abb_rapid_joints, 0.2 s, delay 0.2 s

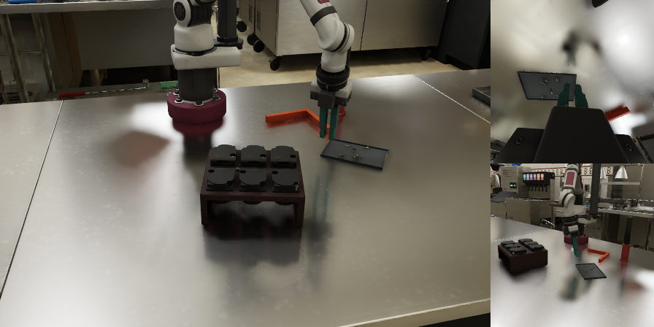R joints -31 45 91 -1 60 45, 337 264 66, -19 11 -98, -63 -77 3, 10. Camera 1201 -133 531, -84 19 -51, 22 98 1
MoveAbsJ [-31.5,44.8,90.8,-1.3,60.4,45.0], vmax, fine, tool0;
g_MoveTo 10.1;

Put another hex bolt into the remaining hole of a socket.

MoveAbsJ [-48.0,49.0,86.7,-17.4,51.8,70.1], vmax, fine, tool0;
